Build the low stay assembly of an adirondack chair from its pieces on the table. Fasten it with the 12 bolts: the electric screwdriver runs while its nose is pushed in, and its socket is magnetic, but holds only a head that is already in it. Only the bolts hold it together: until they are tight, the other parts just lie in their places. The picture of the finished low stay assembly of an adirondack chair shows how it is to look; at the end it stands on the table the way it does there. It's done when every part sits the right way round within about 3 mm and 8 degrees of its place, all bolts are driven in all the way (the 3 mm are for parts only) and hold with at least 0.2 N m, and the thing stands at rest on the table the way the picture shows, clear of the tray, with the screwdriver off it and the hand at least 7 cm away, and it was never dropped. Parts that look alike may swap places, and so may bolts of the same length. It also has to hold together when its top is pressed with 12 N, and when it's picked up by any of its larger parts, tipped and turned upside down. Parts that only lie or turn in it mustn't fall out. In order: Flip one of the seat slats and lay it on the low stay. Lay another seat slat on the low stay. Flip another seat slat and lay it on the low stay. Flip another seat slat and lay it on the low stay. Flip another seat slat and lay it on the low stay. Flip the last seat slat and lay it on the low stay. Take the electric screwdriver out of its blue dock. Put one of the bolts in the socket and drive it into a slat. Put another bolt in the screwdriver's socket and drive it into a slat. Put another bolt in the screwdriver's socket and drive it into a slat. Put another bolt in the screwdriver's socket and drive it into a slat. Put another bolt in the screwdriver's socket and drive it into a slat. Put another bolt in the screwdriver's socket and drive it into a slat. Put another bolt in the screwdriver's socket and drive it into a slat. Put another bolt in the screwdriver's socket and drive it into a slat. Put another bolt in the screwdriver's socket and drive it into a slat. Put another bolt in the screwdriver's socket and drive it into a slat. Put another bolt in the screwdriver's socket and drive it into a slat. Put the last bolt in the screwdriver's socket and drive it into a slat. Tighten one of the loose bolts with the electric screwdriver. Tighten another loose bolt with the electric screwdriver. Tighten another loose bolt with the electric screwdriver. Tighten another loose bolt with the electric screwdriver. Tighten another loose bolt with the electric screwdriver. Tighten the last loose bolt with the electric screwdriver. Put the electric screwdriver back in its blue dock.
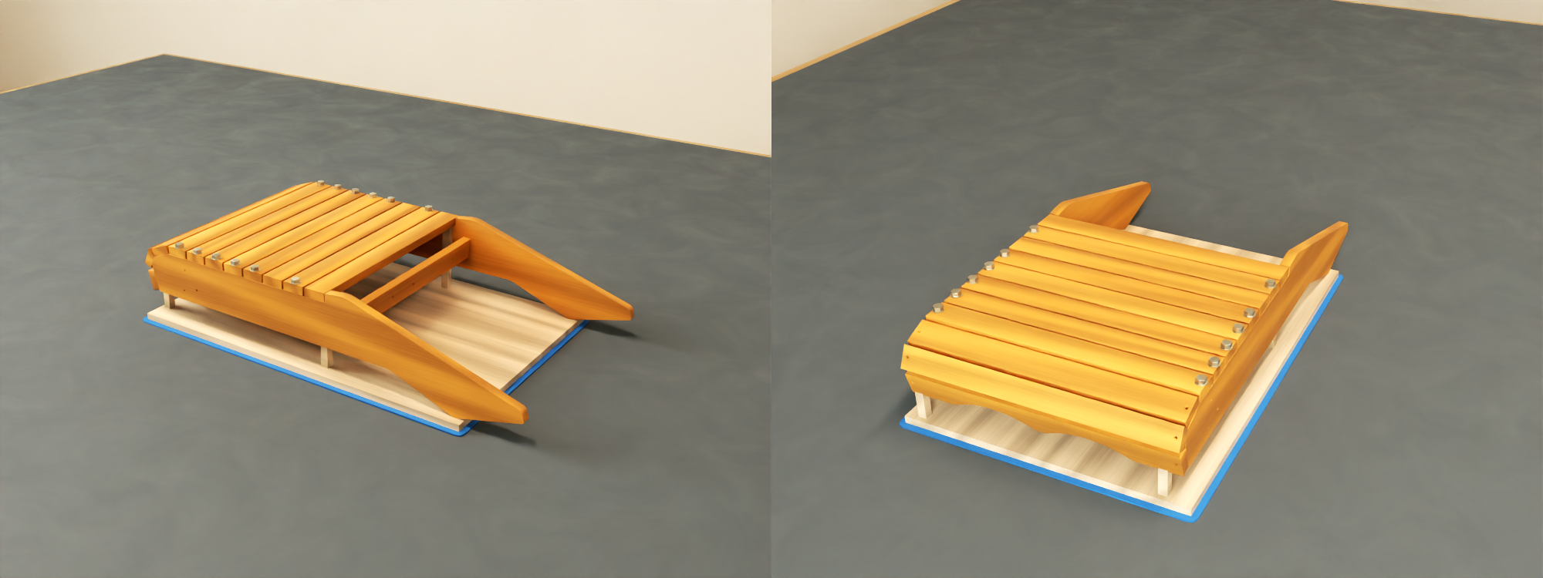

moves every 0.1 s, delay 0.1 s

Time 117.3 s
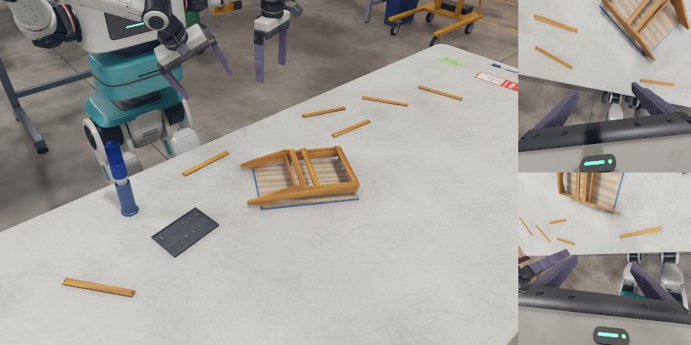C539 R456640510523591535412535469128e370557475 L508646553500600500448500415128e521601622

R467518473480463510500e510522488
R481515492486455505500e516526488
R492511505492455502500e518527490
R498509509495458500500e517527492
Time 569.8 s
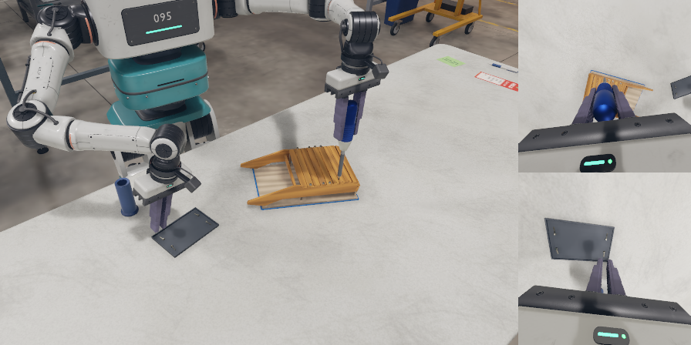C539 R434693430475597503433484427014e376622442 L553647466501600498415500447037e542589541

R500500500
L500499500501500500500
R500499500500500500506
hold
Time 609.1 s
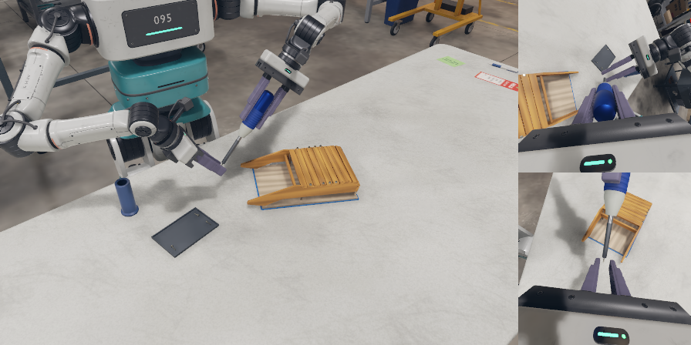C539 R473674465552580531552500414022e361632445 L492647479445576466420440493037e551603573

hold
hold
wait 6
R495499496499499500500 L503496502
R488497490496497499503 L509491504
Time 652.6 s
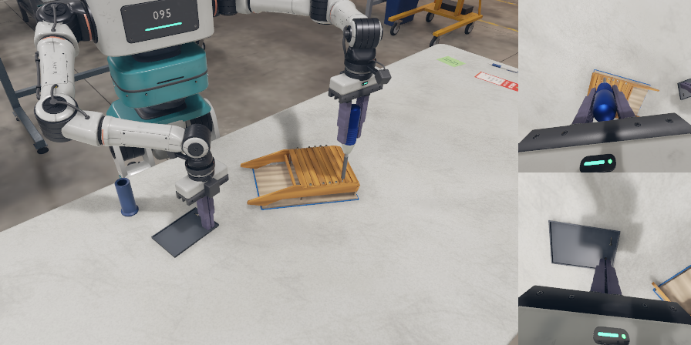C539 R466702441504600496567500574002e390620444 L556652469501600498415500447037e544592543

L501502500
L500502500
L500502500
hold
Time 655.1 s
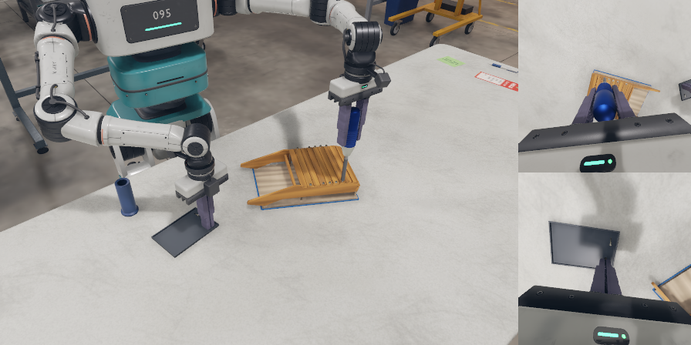C539 R466700441505600496568500573002e389619443 L557653469501600499415500447037e544593543

R504485512507524493500 L500504500
R505488516509529492500 L500504500
R505488516510530492500
R504488515511530493500
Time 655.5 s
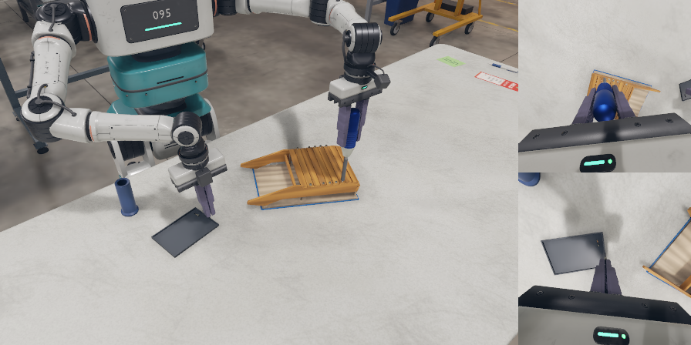C539 R468692446515599503589485542002e382620442 L556654469502600499415501447037e544593543

R504488515513530493500
R505488515514530494500
R506487514515529495500
R505487514516528496500
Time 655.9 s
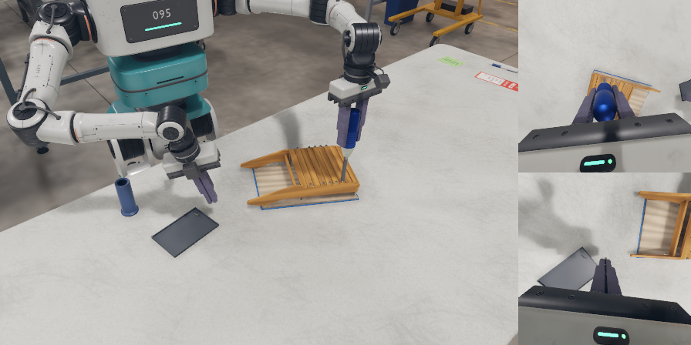C539 R470686452528595511596473494002e374623442 L556654469502600499415501447037e544593543

R504487515517528496500
R504487515518528497500
R504486514519527498500
R504487514519526498500
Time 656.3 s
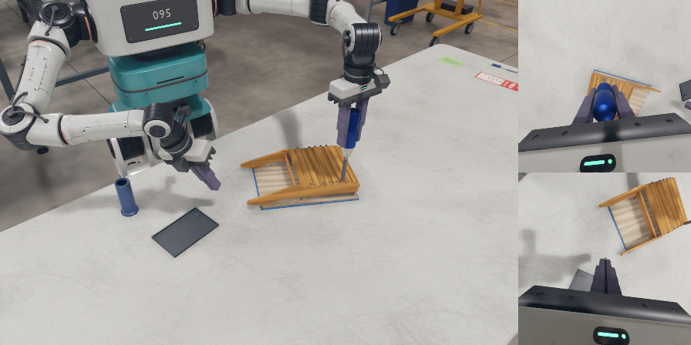C539 R471681458538590520585474454002e368626443 L556654469502600499415501447037e544593543

R504488515519524498500
R504490513517520499500
R503491510514515500500
R502494507510511500500 L500502500
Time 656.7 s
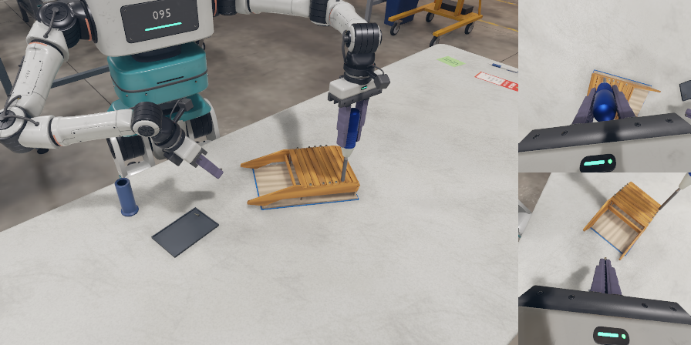C539 R473676464549582529559493420002e362629446 L556654469502600499415501447037e544593543

R501497504507507500500 L501501500
L501500500
R501499500501501500500 Le500497500
L500501500
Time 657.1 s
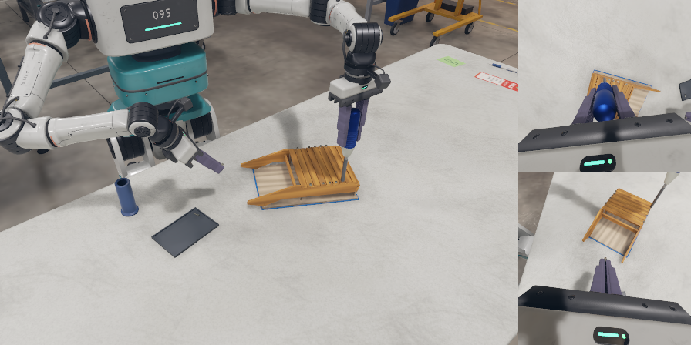C539 R473674466552579532552500414002e361630446 L557654469501600499415500447037e544592543

hold
hold
hold
hold
hold
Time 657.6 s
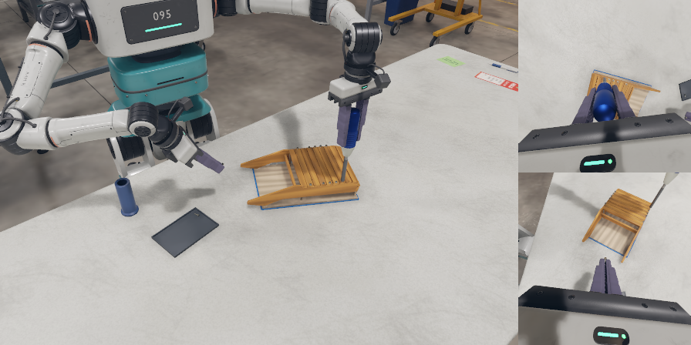C539 R473674466552579531552500414002e361630446 L556654469501600498415500447037e544592543

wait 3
L500504500
L500505500
L501505500
L501505500
hold
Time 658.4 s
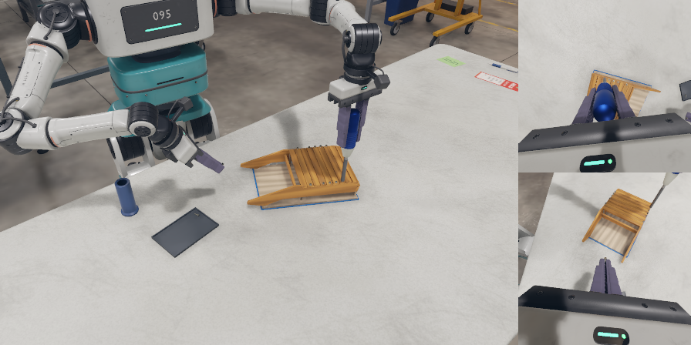C539 R473674466552579531552500414002e361630446 L556654469501600498415500447037e544592543

L500505500
hold
hold
hold
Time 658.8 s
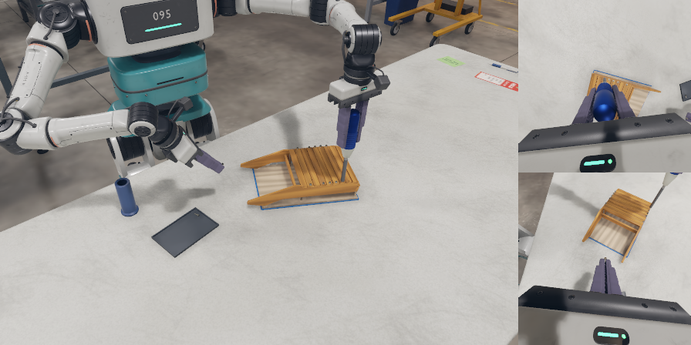C539 R473674466552579531552500414002e361630446 L556655469501600498415500447037e544592543

L500504500
hold
L500505500
hold
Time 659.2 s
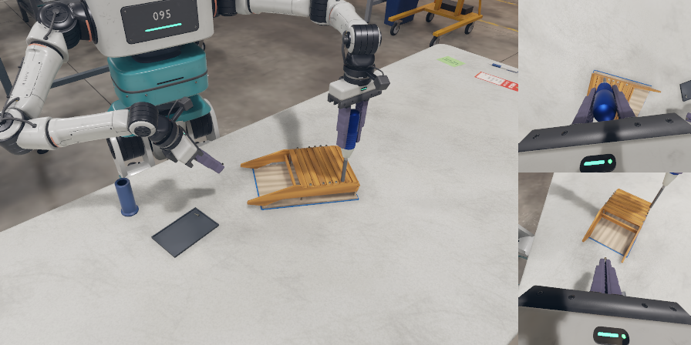C539 R473674466552579531552500414002e361630446 L556655469502600498415500447037e544593543

hold
L501504500
hold
L500504500
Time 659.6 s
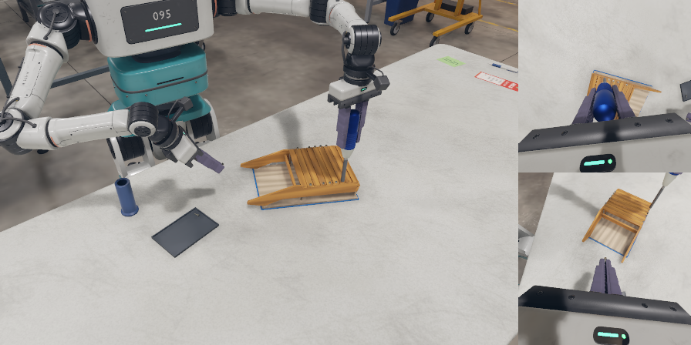C539 R473674466552579531552500414002e361630446 L556655469501600498415500447037e544593543

hold
hold
hold
hold
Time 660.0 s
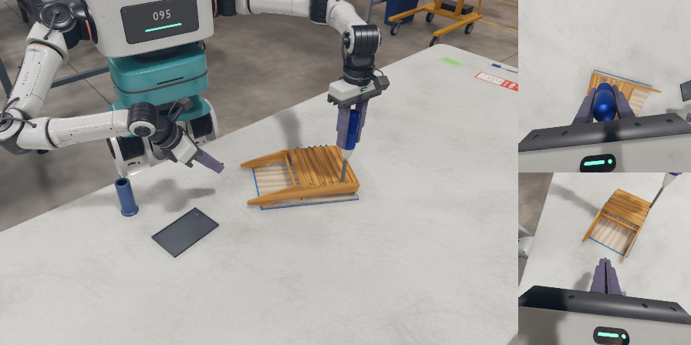C539 R473674466552579531552500414002e361630446 L556655469502600498415501447037e544593543

L500504500
hold
hold
hold
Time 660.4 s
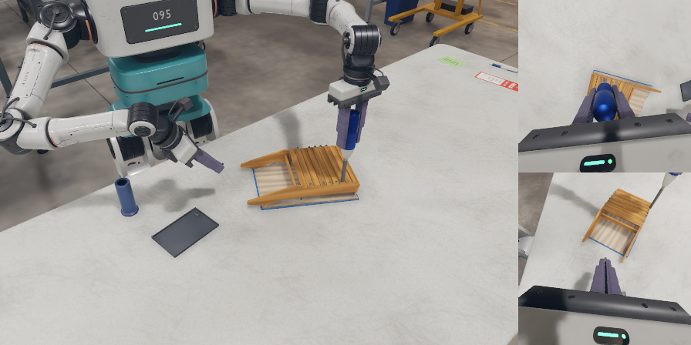C539 R473674466552579531552500414002e361630446 L556655469502600498415501447037e544593543

hold
hold
hold
hold
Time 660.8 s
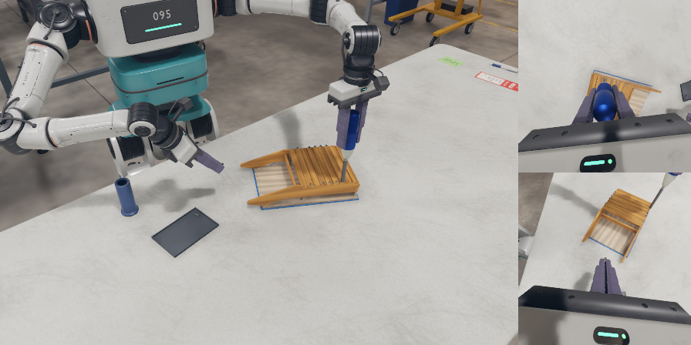C539 R473674466552579531552500414002e361630446 L556655469502600498415500447037e544593543

L500503500
L500501500501499500500
L500499500500497500500
L499498501500496500500
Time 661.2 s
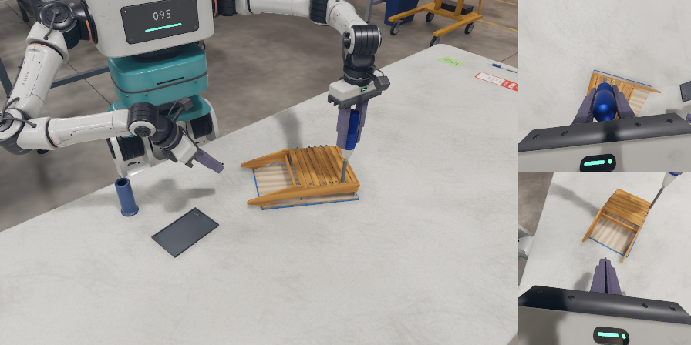C539 R473674466552579531552500414002e361630446 L556655469501600499416501445037e544593543

L499497501500496500500
L500496500
L500494500
L500492500
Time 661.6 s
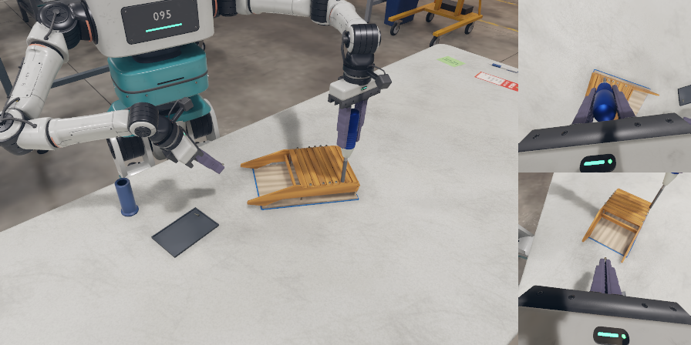C539 R473674466552579532552500414002e361630446 L556655469502600498419500441037e544592544

L500492501
L500495500
hold
hold
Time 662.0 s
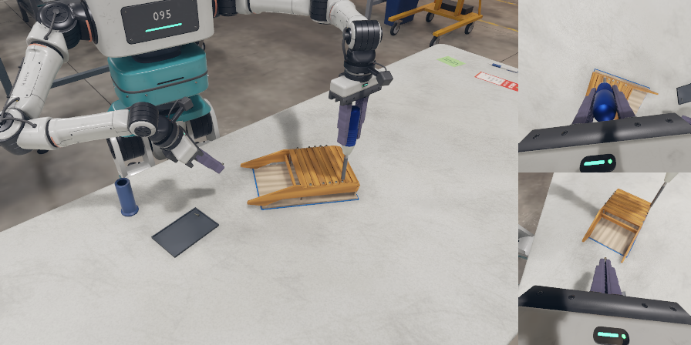C539 R473674466552579531552500414002e361630446 L557652469502600499419501441037e544591543

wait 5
L499498501
L494491501499501502500
L485485502497503505500
L468487504494507509500
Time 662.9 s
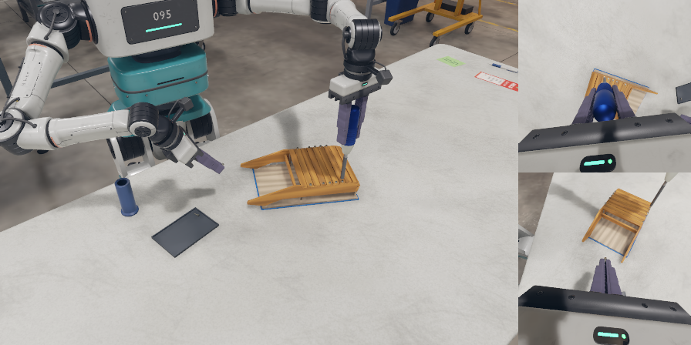C539 R473674466552579532552500414002e361630446 L555651469500600498419499442037e544591544

L454493506492510512500
L447495509490511514500
L445494510489511515500
L445494510489511515500
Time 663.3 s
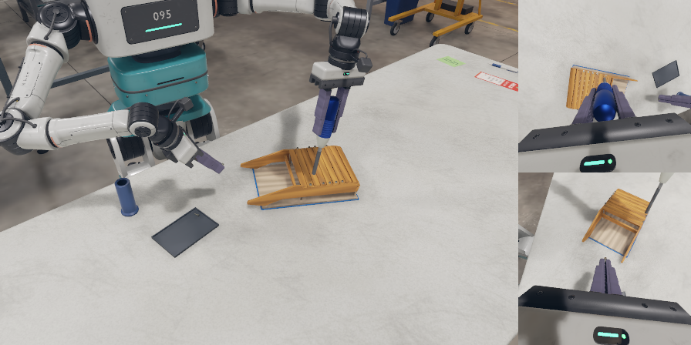C539 R473674466552579532552500414002e361630446 L537648471484598487413480454037e548594554

L445495508488511514500
L446494509487511513500e504510524
L449493510488510513500
L456493509489508511500
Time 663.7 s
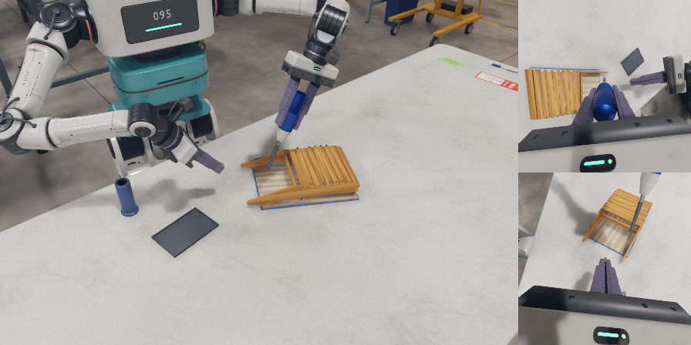C539 R473674466552579532552500414002e361629446 L511645475459587473415453478037e551600567

L464495507490507509500
L474495504492505507500
L483497503495503505500
L492498501
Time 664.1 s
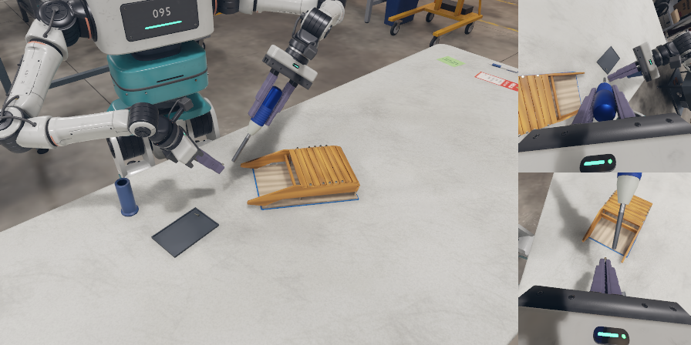C539 R473674466552579532552500414002e361629446 L497644477448578466419442491037e551603572

hold
hold
L500499500
hold
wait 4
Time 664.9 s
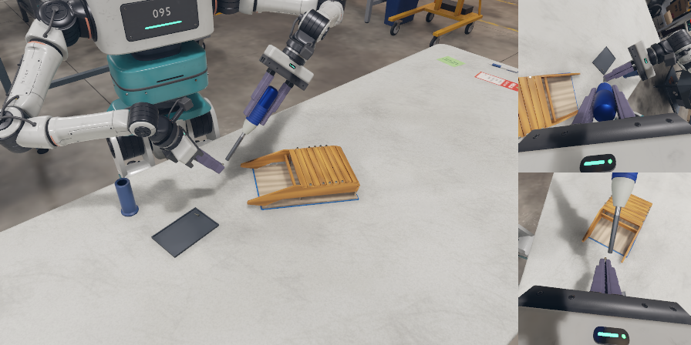C539 R473674466552579531552500414002e361629446 L495644478446577465420440493037e551603572

L499500501
L496503502
L495505502
L495505502
L496504501
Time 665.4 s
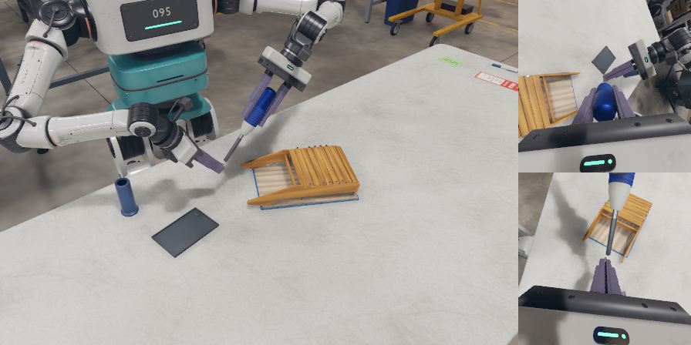C539 R473674466552579531552500414002e361629446 L493646478446577465420440493037e551604573

R500499500 L497503500
L498502500
L499502501
L499501502
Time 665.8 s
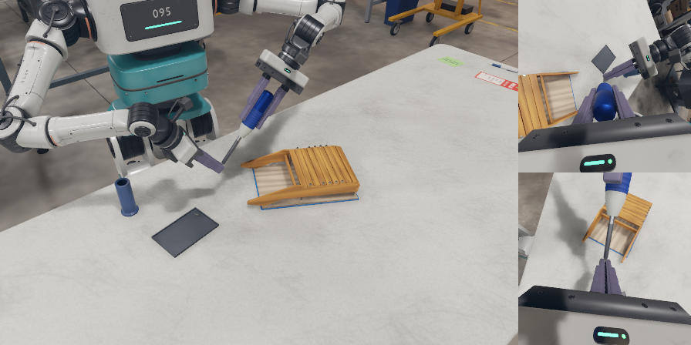C539 R473674466552579531552500414002e361629446 L492647478446577465420440493037e551605573

R500499500 L500501501
L501501500
L501500498
hold
